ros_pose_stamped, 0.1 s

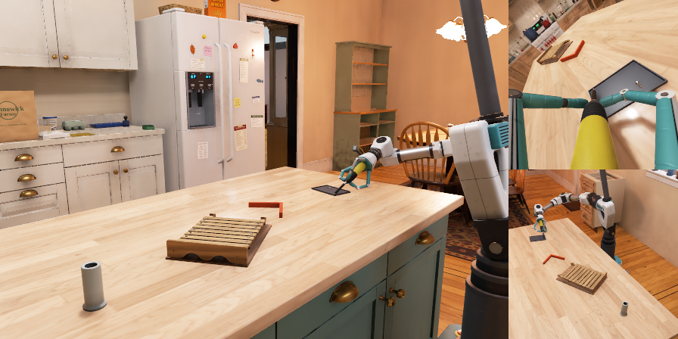R 647 -187 40, 16 85 -50, 31 -52 -79, 20, tips 0 -15 166, 15 9 166, -14 8 166. Base. Camera -245 1261 446, 69 -70 -20, -71 -70 -1
pose: {position: {x: 0.6469, y: -0.1872, z: 0.0395}, orientation: {x: -0.860, y: -0.096, z: -0.149, w: 0.479}}
gripper: {position: 0.0200}
thumb: {thumb_x: 0.0000, thumb_y: -0.0154, thumb_z: 0.1660}
index: {index_x: 0.0152, index_y: 0.0093, index_z: 0.1660}
middle: {middle_x: -0.0137, middle_y: 0.0082, middle_z: 0.1660}
base: {forward: 0.0000, left: 0.0000, turn_left: 0.000}

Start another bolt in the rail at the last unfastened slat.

pose: {position: {x: 0.6472, y: -0.1854, z: 0.0423}, orientation: {x: -0.862, y: -0.097, z: -0.148, w: 0.475}}
gripper: {position: 0.0048}
thumb: {thumb_x: 0.0000, thumb_y: -0.0043, thumb_z: 0.1598}
index: {index_x: -0.0153, index_y: -0.0019, index_z: 0.1411}
middle: {middle_x: 0.0153, middle_y: 0.0003, middle_z: 0.1461}
base: {forward: 0.0001, left: 0.0000, turn_left: 0.000}
